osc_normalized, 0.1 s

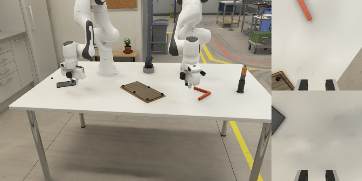R 439 -503 834, 0 0 -100, 34 94 0, 27. L 569 291 891, 1 0 -100, 92 38 1, 27. Camera 1842 161 1439, -90 -14 -42, -14 99 -3

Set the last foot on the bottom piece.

[-0.048, -0.138, -0.004, 0.004, -0.002, -0.088, 0.32, 0.000, 0.000, 0.000, 0.000, 0.000, 0.000, 0.32]
